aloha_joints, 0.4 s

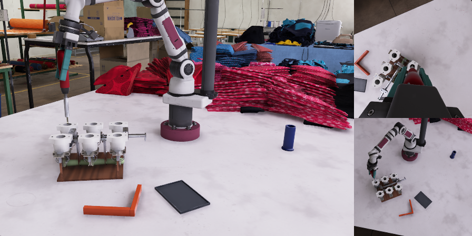R joints 28 23 77 -22 76 -20, 431 -232 299, 23 -13 -96, -49 -87 0, 34. Camera 1215 547 495, -87 -40 -30, -43 90 3
[0.493, 0.403, 1.347, -0.375, 1.331, -0.354, 0.43]

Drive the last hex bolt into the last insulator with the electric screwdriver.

[0.497, 0.419, 1.426, -0.334, 1.214, -0.318, 0.31]
